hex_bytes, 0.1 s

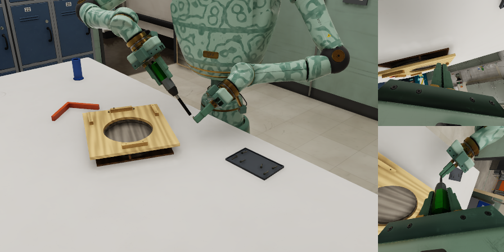R -79 433 1162, 58 77 -26, 76 -63 -18, 30. L 29 557 1125, -73 57 -37, 14 -41 -90, 2. Base. Camera 1402, 0 46 89, 100 0 0

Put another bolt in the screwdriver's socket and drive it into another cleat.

810802816800800800DBE7FD7FA7FF800800800FF4800800800
